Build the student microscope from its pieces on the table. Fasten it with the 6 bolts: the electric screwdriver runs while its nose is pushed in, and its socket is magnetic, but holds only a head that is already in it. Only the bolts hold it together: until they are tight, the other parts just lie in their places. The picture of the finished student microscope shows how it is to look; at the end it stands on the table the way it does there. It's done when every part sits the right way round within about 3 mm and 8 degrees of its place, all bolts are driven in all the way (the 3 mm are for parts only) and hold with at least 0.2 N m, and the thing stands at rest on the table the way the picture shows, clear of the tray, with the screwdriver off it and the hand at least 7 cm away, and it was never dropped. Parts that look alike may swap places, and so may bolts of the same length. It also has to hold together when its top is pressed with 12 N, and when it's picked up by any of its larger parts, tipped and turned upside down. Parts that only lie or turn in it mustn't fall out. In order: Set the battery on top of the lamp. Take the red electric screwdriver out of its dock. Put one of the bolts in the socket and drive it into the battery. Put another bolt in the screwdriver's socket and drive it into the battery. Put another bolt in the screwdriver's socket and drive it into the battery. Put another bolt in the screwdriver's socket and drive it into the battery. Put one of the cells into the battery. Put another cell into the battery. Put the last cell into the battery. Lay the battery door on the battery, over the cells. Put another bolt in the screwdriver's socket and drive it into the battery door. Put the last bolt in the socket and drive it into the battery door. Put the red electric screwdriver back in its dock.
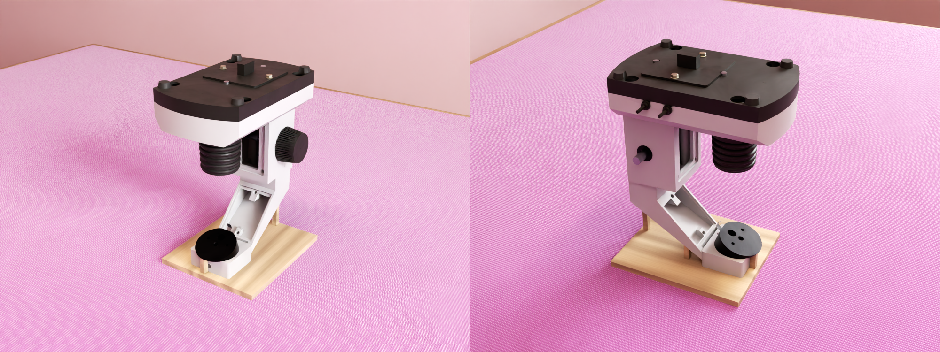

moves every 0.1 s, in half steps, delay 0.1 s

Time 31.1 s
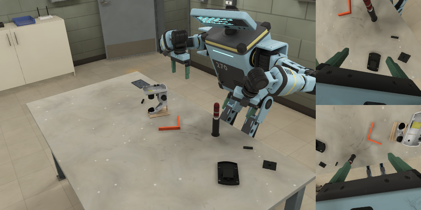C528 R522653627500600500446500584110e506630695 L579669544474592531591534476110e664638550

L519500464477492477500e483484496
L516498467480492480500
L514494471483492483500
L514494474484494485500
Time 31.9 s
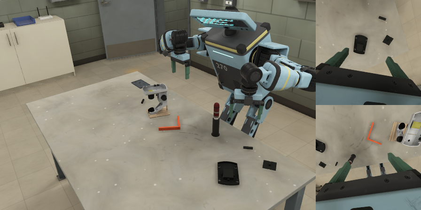C528 R522653627500600500446500584110e506630695 L586668531498600503598503481110e659634549

L502498496
hold
hold
hold
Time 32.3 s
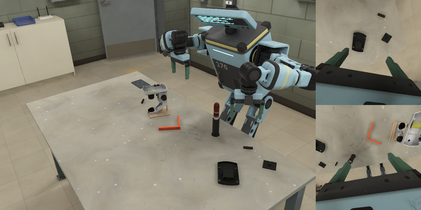C528 R522653627500600500446500584110e506630696 L586668529500600500598500482110e658633549

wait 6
L500502500
L495514497
L489528494
L481552488
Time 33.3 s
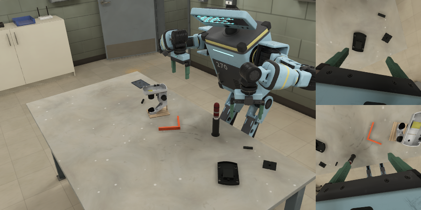C528 R522653627500600500446500584110e506629696 L586668529500600500598500482110e658633549

L474572483
L470584478499500499500
L466588480
L466590480
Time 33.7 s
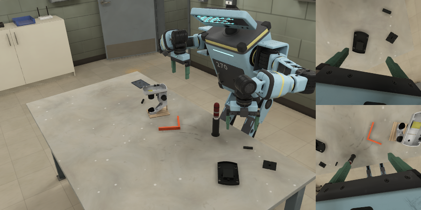C528 R522653627500600500446500584110e506629696 L581682526500600500598500482110e654636548

L466592480
L464592478
L466590477e455524500
L469586480
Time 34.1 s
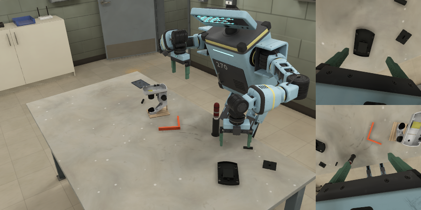C528 R522653627500600500446500584110e506629696 L573702521501600500598499482110e645643547

L471580483
L481570488
L491558492
L497540497
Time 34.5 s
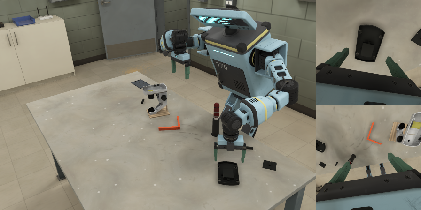C528 R522653627500600500446500584110e506630696 L567720518501600500598499482110e636649548

L499524501
L500510500
L500504500500498500500
hold
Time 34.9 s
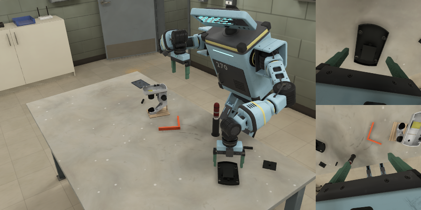C528 R522653627500600500446500584110e506630696 L567726518500600500598500482110e635651549

hold
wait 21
L500504497
L500510494
L500520494
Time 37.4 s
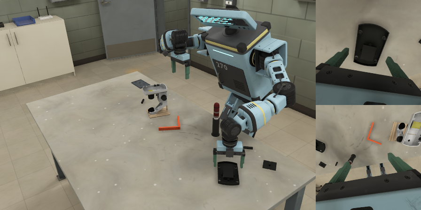C528 R522653627500600500446500584110e506630696 L567726517500600500598500483110e634651549

L500530492501502501500
L501536489
L500538492
L499534496
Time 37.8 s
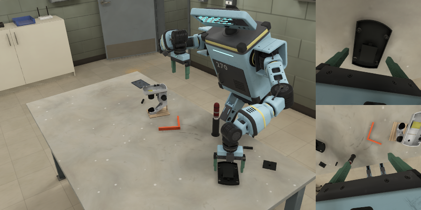C528 R522653627500600500446500584110e506630696 L567732515500600501598500482110e632654550

L499530499
L500522500
L500512500
L500506500
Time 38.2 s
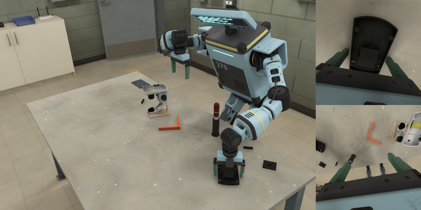C528 R522653627500600500446500584110e506630696 L567738515500600501598500482110e630657551

hold
hold
L500500500500500500485
hold
